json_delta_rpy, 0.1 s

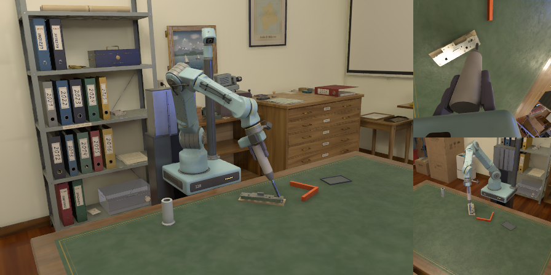R 596 29 207, 30 27 -92, 80 45 39, 37. Base. Camera 1635 -831 608, -84 49 -24, 51 86 -4

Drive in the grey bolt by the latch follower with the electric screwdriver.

{"arm": {"position": {"x": 0.3, "y": 0.0, "z": 4.8}, "rotation": {"roll": -0.7, "pitch": 0.8, "yaw": 0.0}, "grip": 0.38}}
